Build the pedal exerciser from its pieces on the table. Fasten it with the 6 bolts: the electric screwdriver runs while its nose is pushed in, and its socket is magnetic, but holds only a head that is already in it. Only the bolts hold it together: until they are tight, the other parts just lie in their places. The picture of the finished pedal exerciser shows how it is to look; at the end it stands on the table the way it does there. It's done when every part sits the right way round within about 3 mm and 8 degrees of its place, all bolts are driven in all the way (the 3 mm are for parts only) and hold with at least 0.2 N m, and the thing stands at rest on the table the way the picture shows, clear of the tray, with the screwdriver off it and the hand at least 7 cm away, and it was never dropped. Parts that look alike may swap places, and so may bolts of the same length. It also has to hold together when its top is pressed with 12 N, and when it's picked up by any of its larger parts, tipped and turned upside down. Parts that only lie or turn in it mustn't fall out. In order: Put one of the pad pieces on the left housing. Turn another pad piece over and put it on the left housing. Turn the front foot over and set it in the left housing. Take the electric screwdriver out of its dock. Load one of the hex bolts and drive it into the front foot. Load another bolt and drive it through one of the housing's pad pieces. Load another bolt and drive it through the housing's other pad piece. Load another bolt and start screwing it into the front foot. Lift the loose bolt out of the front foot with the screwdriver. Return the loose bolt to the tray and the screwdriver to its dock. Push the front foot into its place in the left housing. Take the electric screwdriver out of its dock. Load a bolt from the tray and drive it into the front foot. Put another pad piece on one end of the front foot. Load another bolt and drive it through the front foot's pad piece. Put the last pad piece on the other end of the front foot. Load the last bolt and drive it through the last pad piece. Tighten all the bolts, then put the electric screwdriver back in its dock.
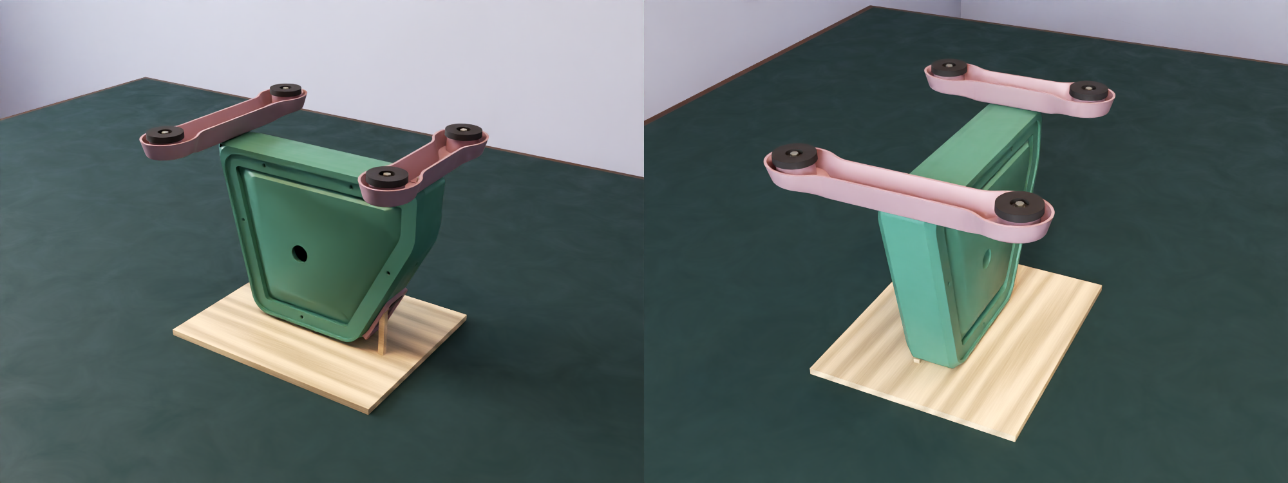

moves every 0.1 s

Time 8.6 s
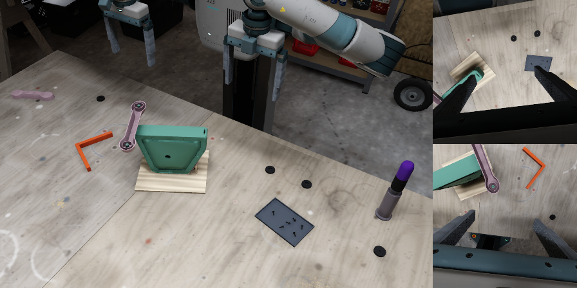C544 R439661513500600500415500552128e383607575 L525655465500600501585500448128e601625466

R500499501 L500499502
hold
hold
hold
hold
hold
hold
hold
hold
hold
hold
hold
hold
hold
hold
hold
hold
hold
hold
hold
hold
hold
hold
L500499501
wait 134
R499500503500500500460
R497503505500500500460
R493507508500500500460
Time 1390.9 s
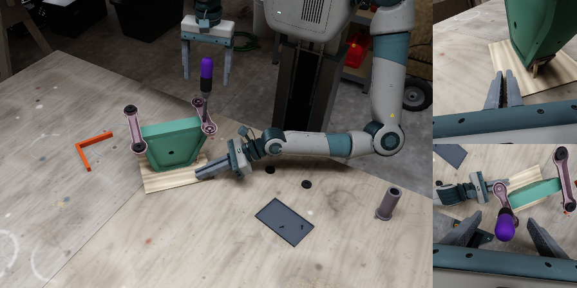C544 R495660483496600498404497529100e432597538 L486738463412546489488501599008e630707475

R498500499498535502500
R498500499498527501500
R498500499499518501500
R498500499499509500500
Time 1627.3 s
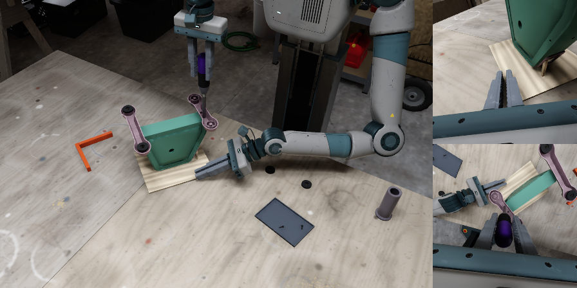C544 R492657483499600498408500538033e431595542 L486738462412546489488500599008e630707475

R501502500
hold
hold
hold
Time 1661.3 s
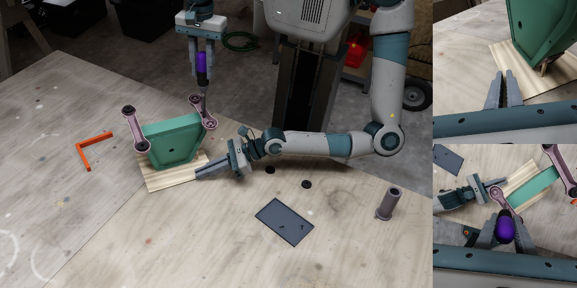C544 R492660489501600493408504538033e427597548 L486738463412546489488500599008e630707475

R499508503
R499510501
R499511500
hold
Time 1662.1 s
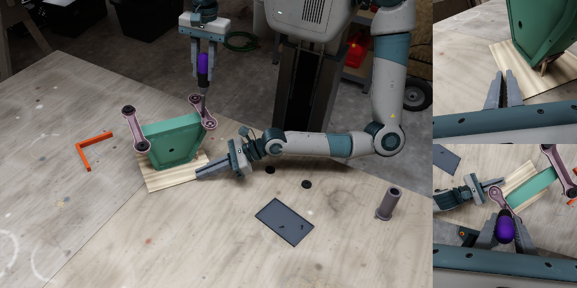C544 R493661488497600494407499538033e428597546 L487738463412546490488500599008e630707475

R497507501
R497503499501501497500
R497499497503500497500
R497497495505500497500
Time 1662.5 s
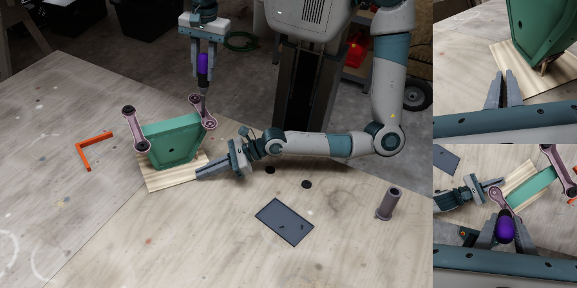C544 R493661488497600496408499538033e429597545 L487738463412546490488500599008e630707475

R498496494505500497500
R498498496504500497500
hold
hold
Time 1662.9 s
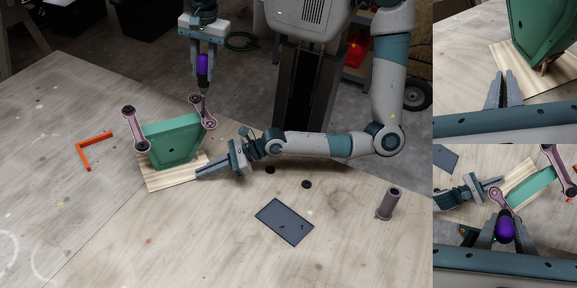C544 R493660486497600499408498538033e430596542 L487738463412546490488500599008e630707475

hold
hold
hold
hold
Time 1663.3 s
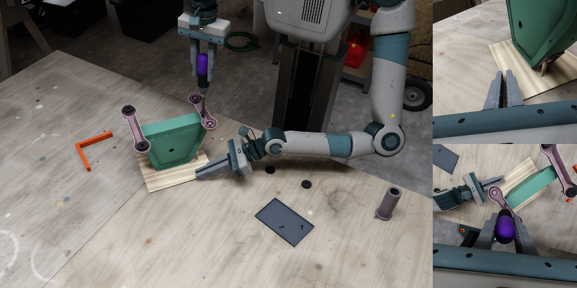C544 R493660486497600499408498538033e430596542 L487738463412546490488500599008e630707475

hold
hold
hold
hold
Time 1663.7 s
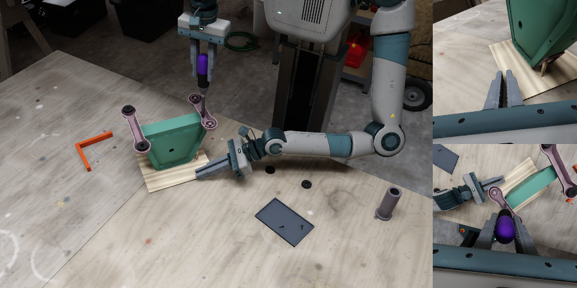C544 R493660486497600499408498538033e430596542 L487738463412546490488500599008e630707475

hold
hold
hold
hold
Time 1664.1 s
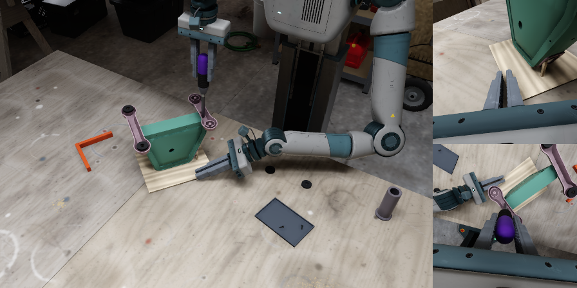C544 R493660486497600499408498538033e430596542 L487738463412546490488500599008e630707475

hold
hold
hold
hold
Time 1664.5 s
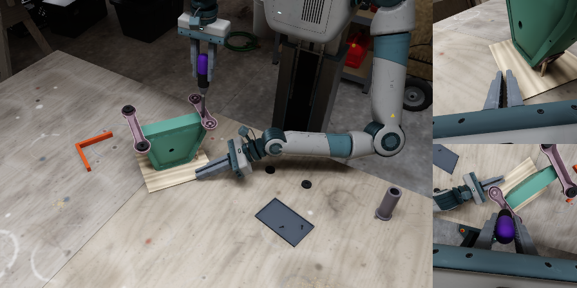C544 R493660486497600499408498538033e430596542 L486738463412546490488500599008e630707475

hold
hold
hold
hold
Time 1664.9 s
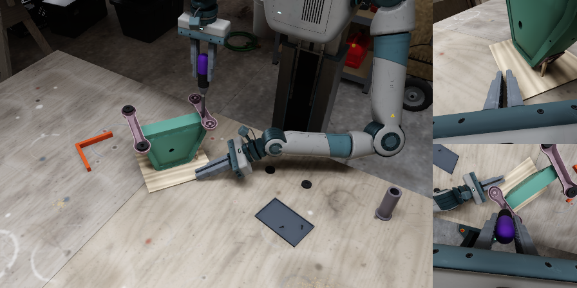C544 R493660486497600499408497538033e430596542 L486738463412546490488500599008e630707475

hold
hold
hold
hold
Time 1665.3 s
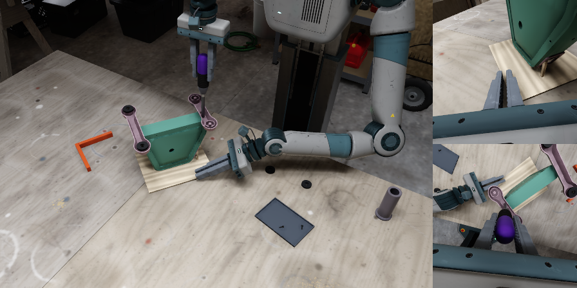C544 R493660487497600499408498538033e430596543 L486738463412546490488500599008e630707475

hold
hold
hold
hold
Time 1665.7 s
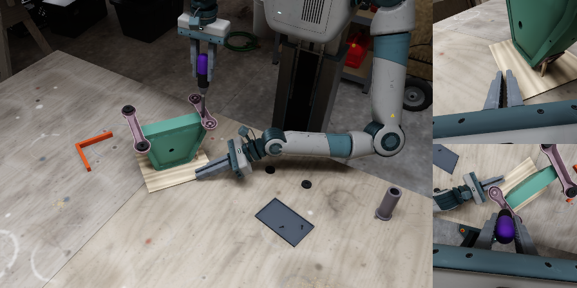C544 R493660487497600499408498538033e430596542 L486738463412546490488500599008e630707475

hold
R499500499502500499500
R499500498506500500500
R500500497507500501500
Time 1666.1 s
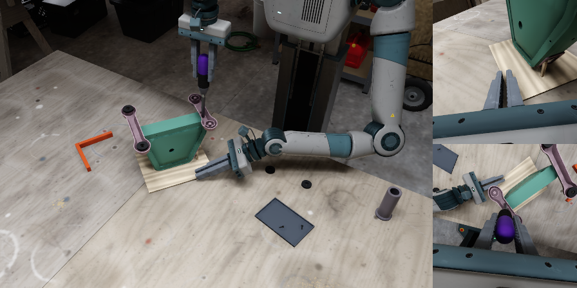C544 R493660486497600501408496538033e431596541 L486738463412546489488500599008e630707475

R500501495
R500502495
R500505497
R499507498502501499500e502501496
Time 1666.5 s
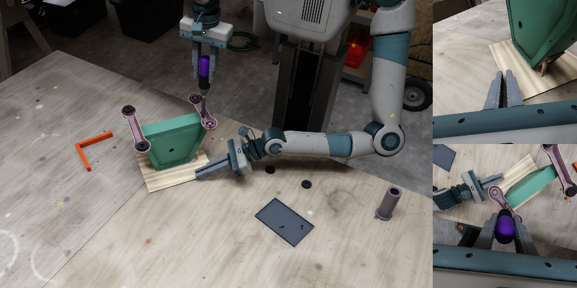C544 R494660485495600505408494538033e433596538 L486738463412546489488500599008e630707475

R499509499
R498509499
hold
hold
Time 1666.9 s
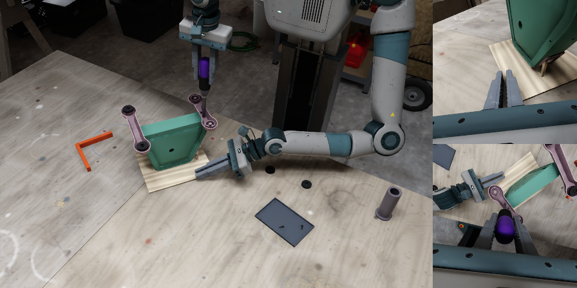C544 R494661485497600507408494538033e433596537 L486738463412546489488500599008e630706475

hold
hold
hold
R500505500
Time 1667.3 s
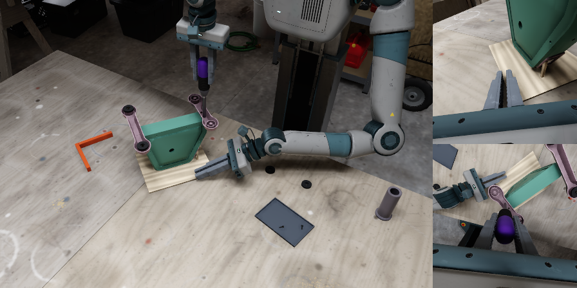C544 R493661485500600507407497538033e432597538 L486738463412546489488500599008e630706475

R499500502497501503500
R498497504495501502500
R497495506494500501500
R497496506494500501500
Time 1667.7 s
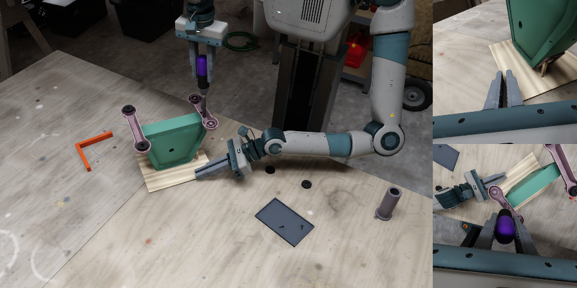C544 R493660486501600503408500539033e431596541 L486738463412546490488500599008e630706475

hold
hold
hold
hold
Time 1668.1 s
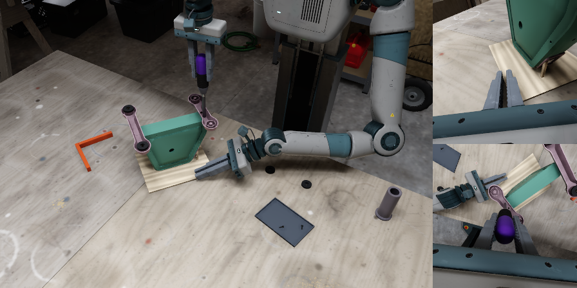C544 R492660487502600501408501539033e429597544 L486738463412546490488500599008e630706475

hold
hold
hold
hold
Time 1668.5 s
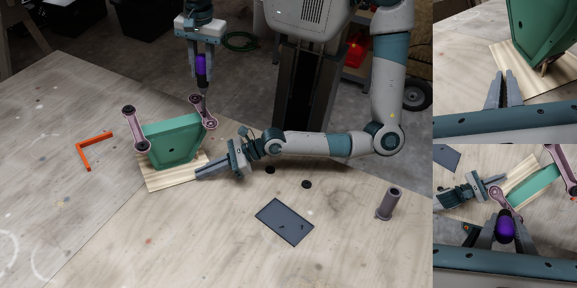C544 R492660487502600501408501539033e429597544 L486738463412546490488500599008e630706475

hold
hold
hold
hold
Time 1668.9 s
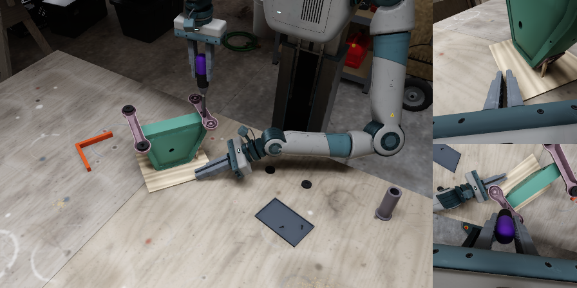C544 R492660487502600501408501539033e429597544 L486738463412546490488500599008e630706475

hold
hold
hold
hold
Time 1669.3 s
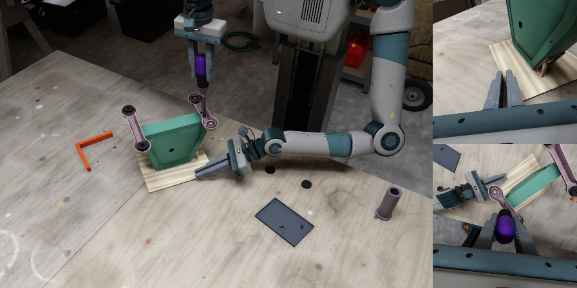C544 R492660487502600501408501539033e429597544 L486738463412546490488500599008e630706475

hold
hold
hold
hold
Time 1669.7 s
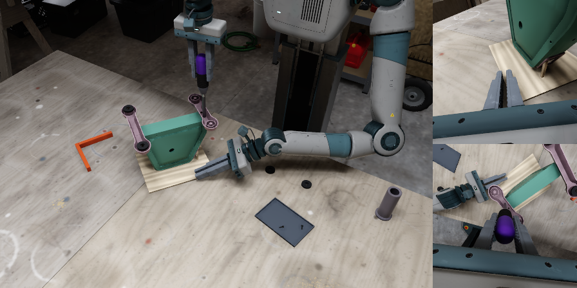C544 R492660487502600501408501539033e429597544 L486738463412546490488500599008e630706475

hold
hold
hold
hold
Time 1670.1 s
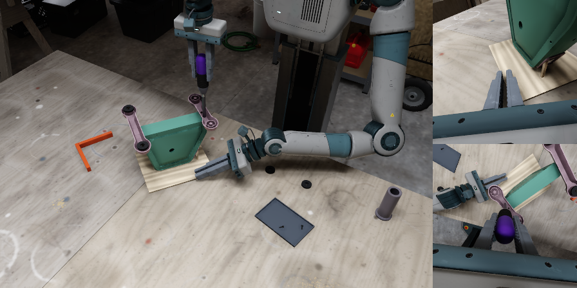C544 R492660487502600501408501539033e429597544 L486738463412546490488500599008e630706475

R500498500
hold
hold
hold
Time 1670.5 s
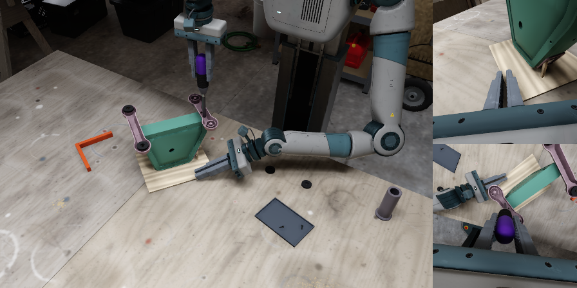C544 R492660487502600501408501539033e429597544 L486738463412546490488500599008e630706475

hold
hold
hold
hold
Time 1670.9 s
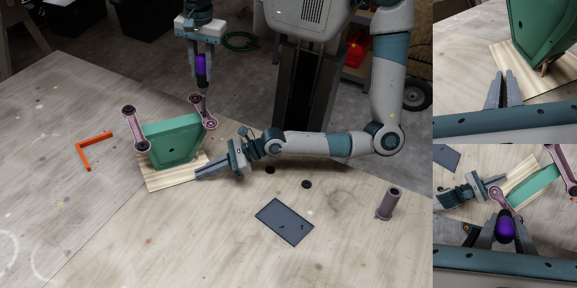C544 R492660487502600501408501539033e429597544 L486738463412546490488500599008e630706475

R499498501499499501500
R498499500499499497500
R495499500500500495500
R493500500
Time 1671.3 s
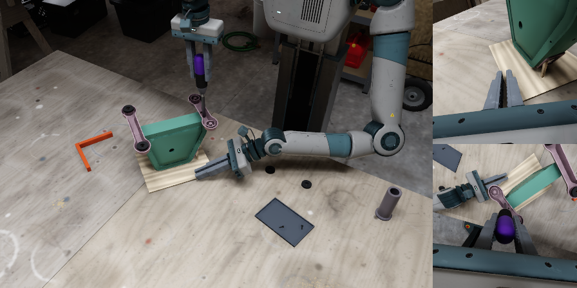C544 R491660486505600502408504539033e428598545 L486738463412546490488500599008e630706475

R494501500
R496504500
R497507500
R498510500
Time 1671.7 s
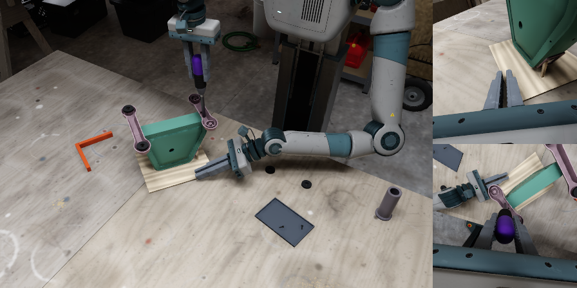C544 R490661487507600502408506539033e427599547 L486738463412546489488500599008e630706475

R498510499
R498508499499500501500
hold
hold
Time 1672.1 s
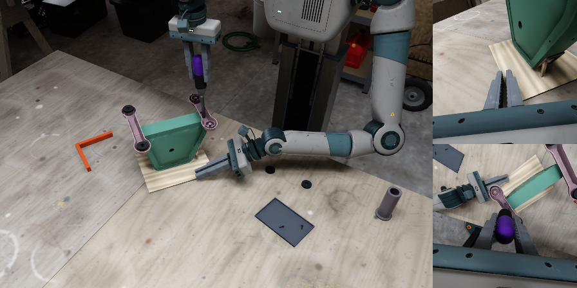C544 R490661487506600499407506537033e427600547 L486738463412546489488500599008e630706475

hold
hold
R499504499502500501500
R501500499502500503500
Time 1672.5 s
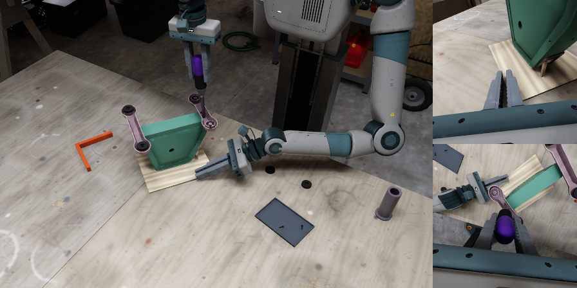C544 R490661487506600499408506539033e427600548 L486738463412546489488500599008e630706475

R503497499502500505500
R505495499501500506500
R504496499501500506500
R503498499
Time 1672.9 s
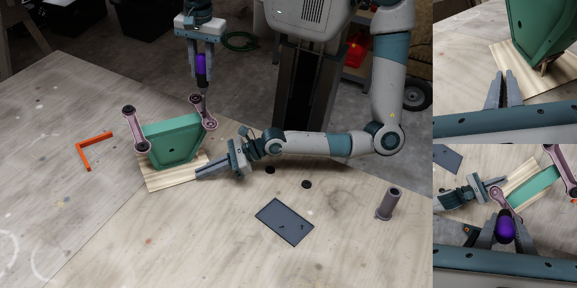C544 R492660487502600498408502538033e428598545 L486738463412546490488500599008e630706475

hold
hold
hold
R499499500503500502500
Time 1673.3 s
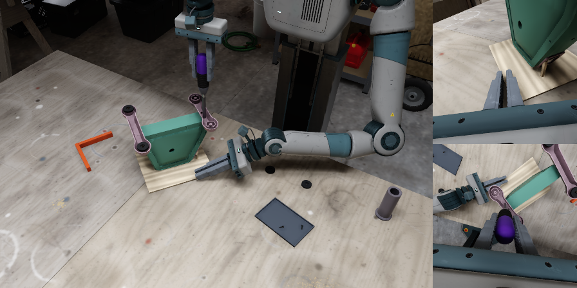C544 R492660486501600498408502539033e429597544 L486738463412546490488500599008e630706475

R499499500503500503500
R499498500
hold
hold
